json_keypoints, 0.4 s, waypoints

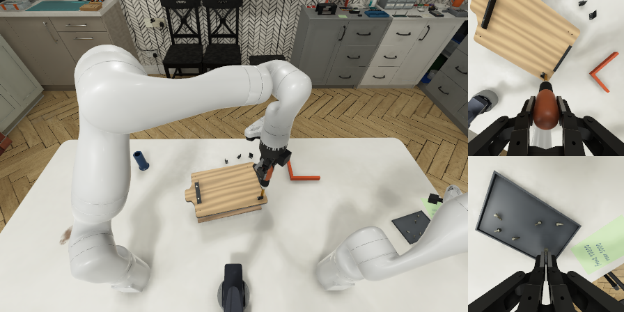R 213 -770 805, 0 0 -100, 73 -69 -1, 2. L 312 -111 1026, 0 1 -100, 70 -72 0, 34. Camera -84 -1 1581, 63 -1 -77, -1 -100 0
{"right": {"points": [213.8, -770.0, 924.8, 205.4, -762.3, 804.8, 221.1, -777.1, 804.7]}, "left": {"points": [311.6, -112.3, 1146.3, 330.9, -130.6, 1026.2, 293.4, -92.0, 1026.4]}}

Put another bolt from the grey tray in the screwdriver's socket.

{"right": {"points": [214.0, -770.0, 924.7, 206.1, -762.9, 804.8, 220.6, -776.6, 804.7]}, "left": {"points": [311.6, -112.3, 1147.1, 319.3, -118.8, 1027.1, 305.2, -104.2, 1027.1]}}
